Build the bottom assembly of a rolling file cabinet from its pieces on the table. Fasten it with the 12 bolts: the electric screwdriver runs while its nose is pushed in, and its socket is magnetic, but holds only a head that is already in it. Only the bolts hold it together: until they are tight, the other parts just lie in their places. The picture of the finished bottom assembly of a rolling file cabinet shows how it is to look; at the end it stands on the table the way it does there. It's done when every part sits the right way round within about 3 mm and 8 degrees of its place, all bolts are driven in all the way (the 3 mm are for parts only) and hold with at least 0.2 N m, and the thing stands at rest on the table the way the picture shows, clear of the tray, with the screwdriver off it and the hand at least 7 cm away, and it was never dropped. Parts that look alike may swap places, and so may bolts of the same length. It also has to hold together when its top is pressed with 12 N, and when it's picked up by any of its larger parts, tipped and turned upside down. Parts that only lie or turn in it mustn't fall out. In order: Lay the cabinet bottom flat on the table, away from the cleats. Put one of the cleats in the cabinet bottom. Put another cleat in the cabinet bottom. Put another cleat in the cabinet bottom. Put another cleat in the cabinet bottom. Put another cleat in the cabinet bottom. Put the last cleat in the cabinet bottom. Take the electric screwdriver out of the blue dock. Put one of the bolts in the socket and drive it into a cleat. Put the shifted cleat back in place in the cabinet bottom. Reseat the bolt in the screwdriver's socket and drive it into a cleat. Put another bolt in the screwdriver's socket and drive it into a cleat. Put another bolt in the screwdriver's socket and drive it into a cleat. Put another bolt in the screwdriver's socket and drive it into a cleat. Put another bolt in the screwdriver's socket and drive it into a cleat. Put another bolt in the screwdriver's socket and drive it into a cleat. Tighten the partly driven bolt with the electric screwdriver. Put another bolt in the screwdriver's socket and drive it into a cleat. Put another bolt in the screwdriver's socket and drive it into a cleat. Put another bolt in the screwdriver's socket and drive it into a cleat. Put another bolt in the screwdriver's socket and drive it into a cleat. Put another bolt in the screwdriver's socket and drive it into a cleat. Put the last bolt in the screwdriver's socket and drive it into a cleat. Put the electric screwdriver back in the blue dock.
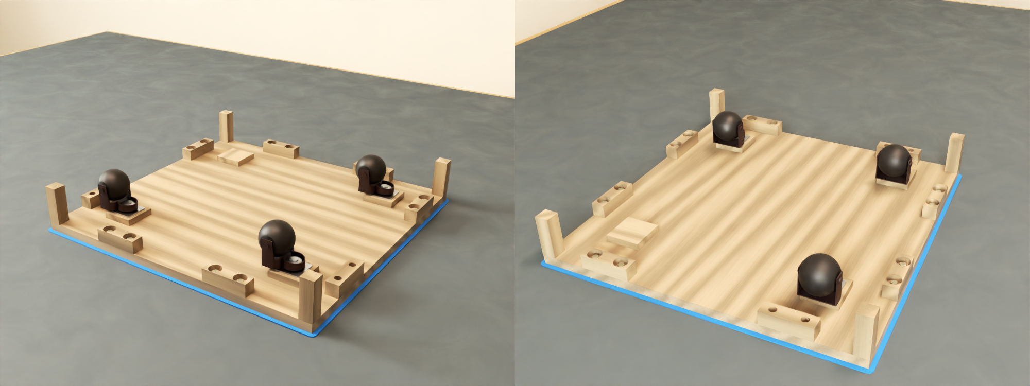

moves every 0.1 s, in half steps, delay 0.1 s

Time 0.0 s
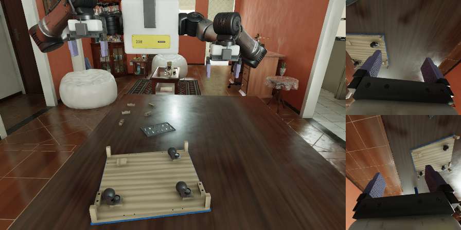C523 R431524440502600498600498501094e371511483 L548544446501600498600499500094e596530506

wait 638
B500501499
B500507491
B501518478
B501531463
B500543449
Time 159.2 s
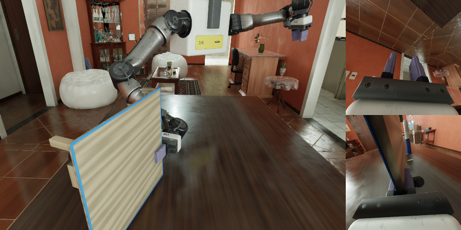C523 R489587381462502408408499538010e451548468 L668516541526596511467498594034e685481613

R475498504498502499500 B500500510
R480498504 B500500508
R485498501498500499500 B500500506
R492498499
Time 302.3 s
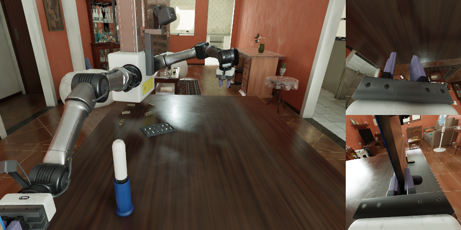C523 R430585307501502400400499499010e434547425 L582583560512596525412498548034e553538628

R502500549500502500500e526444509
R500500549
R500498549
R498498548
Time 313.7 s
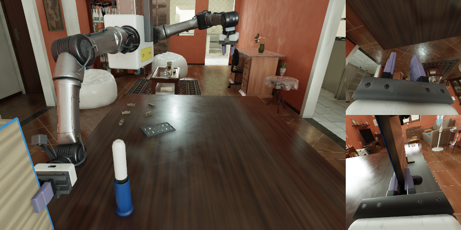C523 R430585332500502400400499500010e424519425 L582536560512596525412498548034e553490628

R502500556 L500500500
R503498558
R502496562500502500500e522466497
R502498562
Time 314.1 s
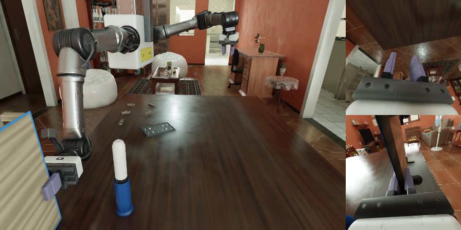C523 R431585342499502400400499501010e427513424 L582536560512596525412498548034e553490628

R503498560500502500500
R503500558
R505498559
R505500559500502500500
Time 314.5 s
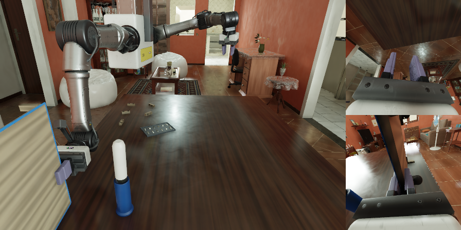C523 R431585354498502400400499502010e430508424 L582536560512596525412498548034e553490628

R504500561
R504500563
R503498565503502499500
R502498566
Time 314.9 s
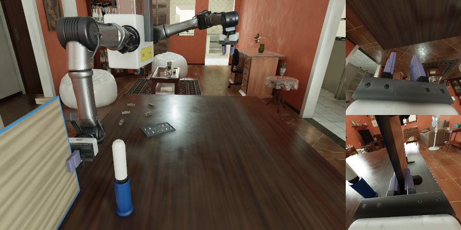C523 R432585367497502400400499503009e431505424 L582536560512596525412498548034e553490628

R503500565500502500500
R503500558500502500500
R503496552
R501494545
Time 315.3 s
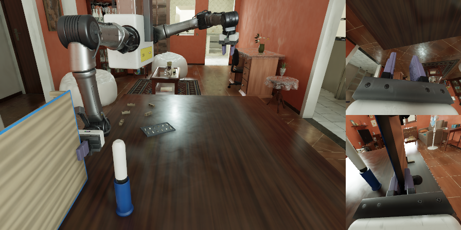C523 R433585380495502400400499504010e431504424 L582536560512596525412498548034e553490628

R501496528
R501498509500502500500
hold
hold
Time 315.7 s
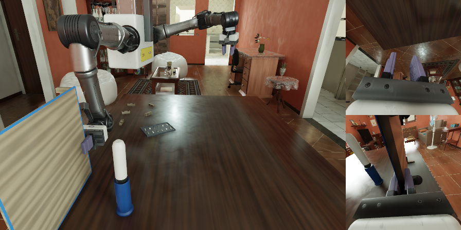C523 R433584387495502400400499505010e432504424 L582536560512596525412498548034e553490628

hold
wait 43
R499500497 L501494498
L501486498
R499500497e488504498 L501476498e500476500
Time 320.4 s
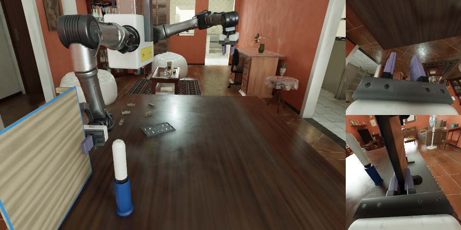C523 R433584387495502400400499505010e431504424 L582535560512596525412498548034e553490628

L498470499e502466501
L498464499e502460501
L500466500e502462501
L501462498e500460500
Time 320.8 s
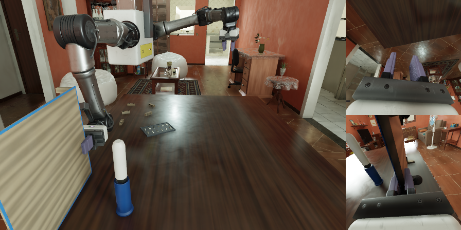C523 R433584387495502400400499505010e428504424 L582529560512596525412498548034e553484628

L501460498e500460500
L501464498e500464500
R500498500 L500468500
Re488500504 L500474500e500474500
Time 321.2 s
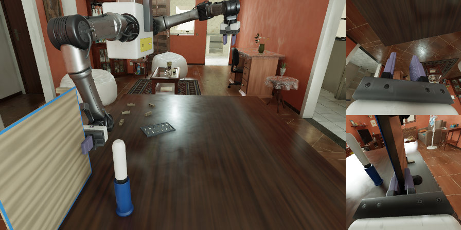C523 R433585387495502400400499505010e424505425 L582522560512596525412498548034e553476628

R500496500 L500482500
hold
hold
R498498499
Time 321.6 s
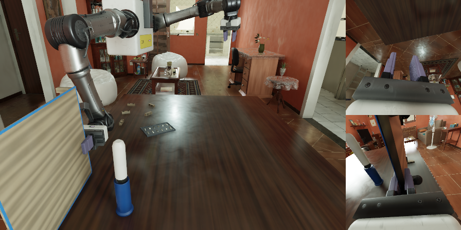C523 R433584387495502400400499505010e422505425 L583518560512596525412498548034e553473628

hold
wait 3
R500498500
R503498499500500500500 B501500498
R504498499 B502500497
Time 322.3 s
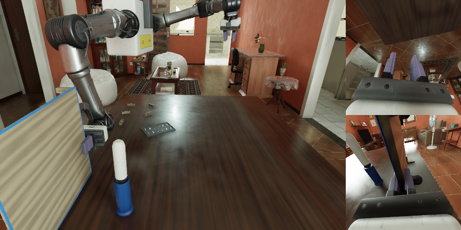C523 R433584387495502400400499505010e422505425 L583518560512596525412498548034e553472628

R507498498500498500500 B503501495
R509498499 B504501495
R511498499500498500500 B505501493
R513498498500496500500 B505501492
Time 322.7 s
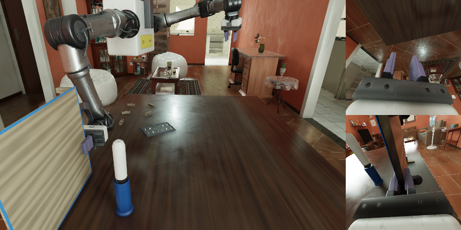C523 R433584387495502400400499505010e421505425 L584518558512596525413498549034e555472627

R515498499 B506501490
R517500500501496498500 B507501489
R518498498501494498500 B508502488
R520498496500494500500 B508502487
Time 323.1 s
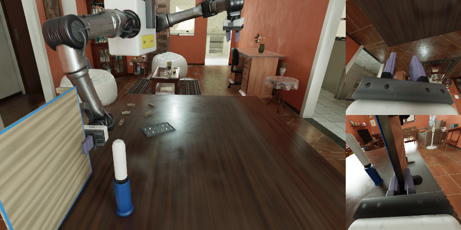C523 R434584387495502400400499505010e420505426 L586518554513596524414498551034e559472624

R522498499500494500500 L500500500 B509502486
R524498498501492498500 B510502485
R527498496501492498500 B511502484
R528500497500492500500 B511503483
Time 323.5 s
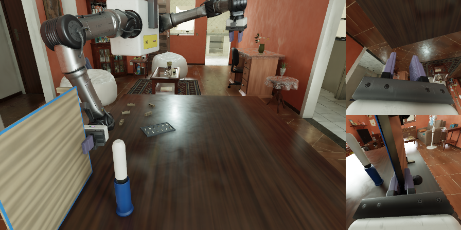C523 R434584387494502400400499506010e418506427 L588518548514596524416498555034e564472619

R529498495501490498500 B512504482
R529498495501488498500 B513504481
R531498496499488497500 B514503480
R534498493501488498500 B514504479
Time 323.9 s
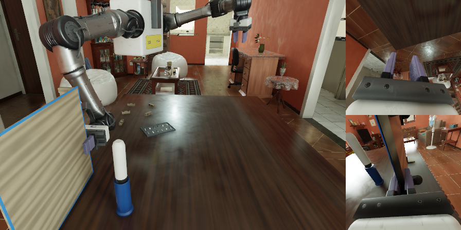C523 R435584387494502400400499506010e415507429 L592518541515596523419498559034e572473613

R535498491501488498500 B514505478
R534498493501488498500 B514505477
R534500495499488497500 B515505477
R535498491501488498500 B515506476
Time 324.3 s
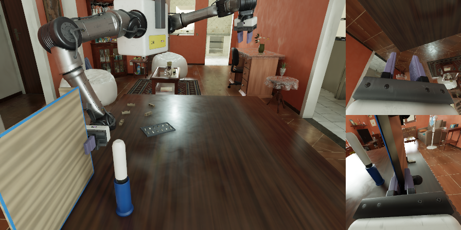C523 R435584386495502400400499505010e412508431 L596518532516596522423498564034e580473605

R537498492500488500500 B516506476
R537498490500486500500 B516507475
R538498488499486497500 B516507475
R537498490499486497500 B516507475
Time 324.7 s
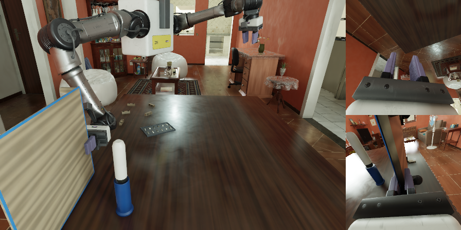C523 R436584386495503400400498505010e409509435 L599518522518596521428498569034e588473597

R536498489499488497500 B517508474
R539498486501488498500 B516509474
R541498487499488497500 B516509474
R539498486499486497500 B516508474
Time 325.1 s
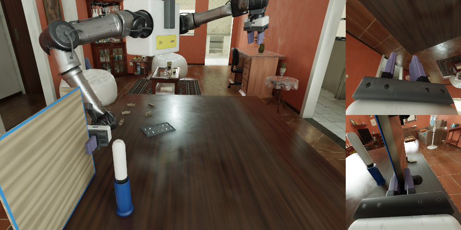C523 R437584386495502400400499505010e406510440 L602518513519596519433498574034e597472587

R537498485501484498500 B516509474
R538498481500486500500 B516510474
R537500485498488499500 B516510474
R537500485499488497500 B515510474
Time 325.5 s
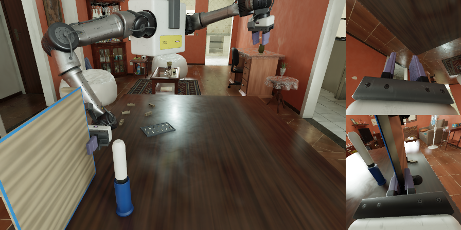C523 R438584386496502400400498504010e404512445 L605518503521596518439498579034e605472578

R537496483501488498500 B514510475
R536496483501486498500 B514510475
R536498483499486497500 B514510476
R536498481499488497500 B514510476
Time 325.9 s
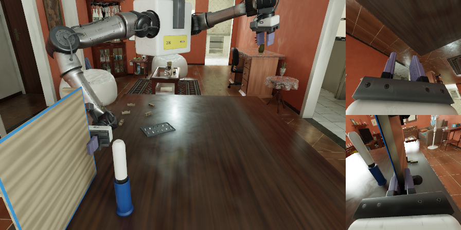C523 R438584385496503400400499504010e403515451 L606518494522596516445498583034e612472569

R536498481498488499500 B513510477
R534498480500488500500 B513511477
R532498481501488498500 B512511478
R533498484499490497500 B511510478
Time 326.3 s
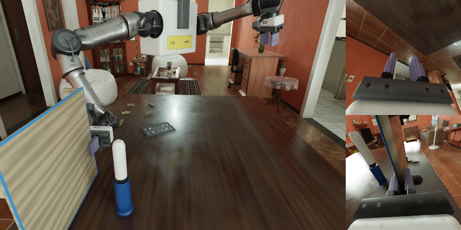C523 R439584385497502400400498503010e402518457 L608518486523596515451498587034e618472560

R531498483499490497500 B511509479
R529498483498488499500 B510509480
R528496480500490500500 B509509481
R527498484501492498500 B509509482
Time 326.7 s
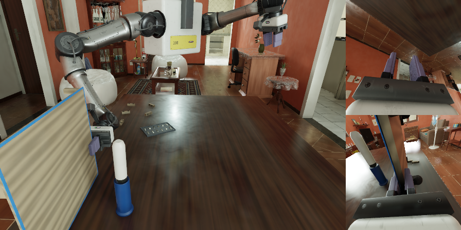C523 R440584385497502400400499503010e402521463 L608518480524596513456498590034e623473553

R524500485499492497500 B509509483
R524498485499492497500 B508508484
R524498485500492500500 B507507485
R522496484500492500500 B506507486
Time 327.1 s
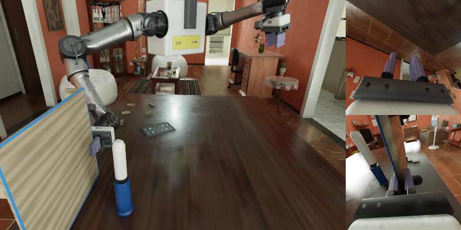C523 R440584385496502400400499504010e403524468 L608518475524596512460498592034e627472546

R520498486501492498500 B505507487
R519498488499492497500 B505506489
R516498491 B505505490
R514498490501492498500 B504504491
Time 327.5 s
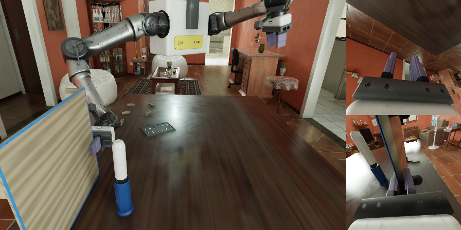C523 R441584384497502400400499503010e404526471 L608518471525596511463498593034e630472542

R512498489 B503504492
R511500493498494499500 B503503494
R510498495 B502503495
R508496494 B501502496
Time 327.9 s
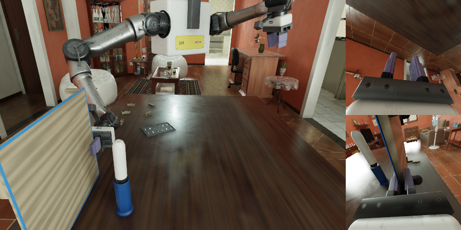C523 R441585384497502400400499503010e404527474 L608518469525596511465498594034e631472539

R504496495 B501501497
hold
hold
hold
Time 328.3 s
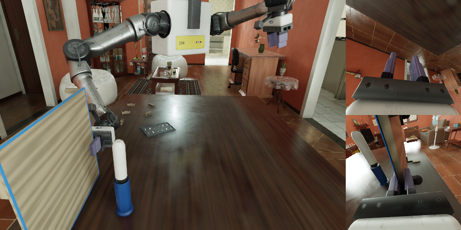C523 R441584384497502400400499503010e404528474 L608518468525596511466498594034e631472538

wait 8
R501496498500500500500
hold
hold
hold
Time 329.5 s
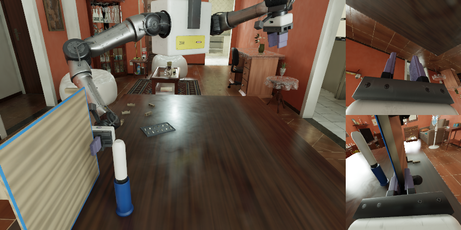C523 R441584384497503400400499503010e404527474 L608518468525596511466498594034e631472538

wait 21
R498498499
R490500511498502499500
R479500529498504499500
R480500546500506500500
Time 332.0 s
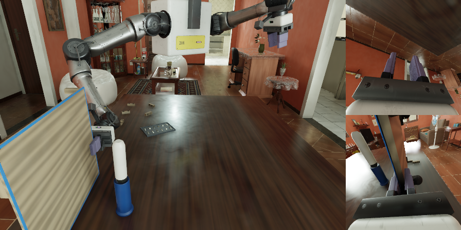C523 R440584386497502400400500503010e404527474 L608518468525596511466498594034e631473538

R486500554500506500500
R492500559500504500500
R494498559
R496498560500502500500
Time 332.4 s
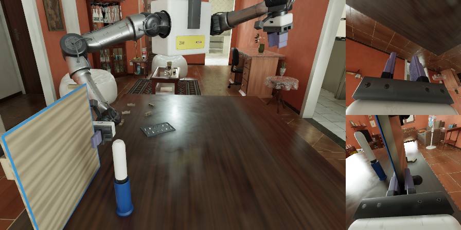C523 R437584397493502400400500507010e401522476 L608518468525596511466498594034e631473538

R497496563500502500500
R499496563500502500500
R497498563500502500500
R496500560500502500500
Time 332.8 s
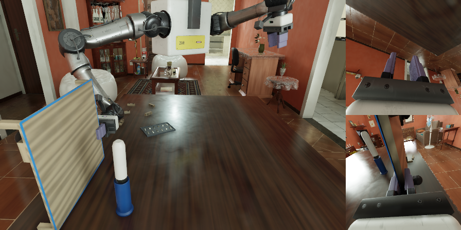C523 R437584410492502400400499508010e399518476 L608518468525596511466498594034e631473538

R498500561500504500500
R504498561
R511496561500504500500
R515498560
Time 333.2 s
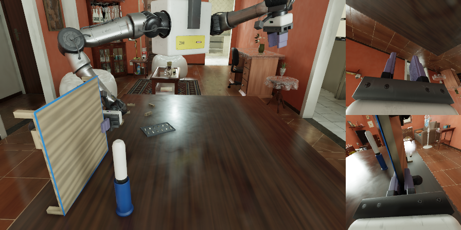C523 R437584423490502401400499510009e398516477 L608518468525596511466498594034e631473538

R517498561500504500500
R515498560500504500500
R512500557
R512500557500502500500
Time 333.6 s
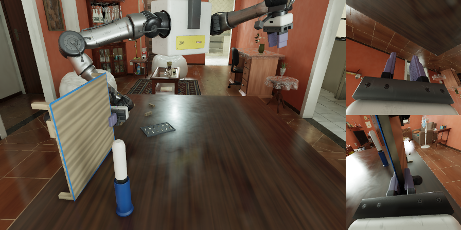C523 R440584436487502401401499513010e398519479 L608518468525596511466498594034e631473538

R512500557500504500500
R513500555
R511502548501504498500
R506500532
